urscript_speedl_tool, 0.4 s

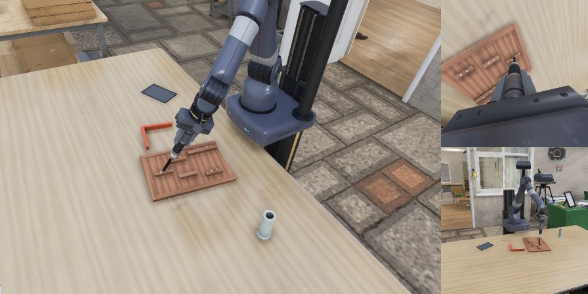R -69 700 773, -41 91 2, -89 -39 -22, 30. Base. Camera 1641, 6 68 73, 100 -8 0

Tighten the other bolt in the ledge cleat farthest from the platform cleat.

speedl(in_tool([-0.025, 0.094, -0.007, 0.62, 0.16, 0.00]), a=5)
rq_move(253)
set_base([0.000, 0.000, 0.000])
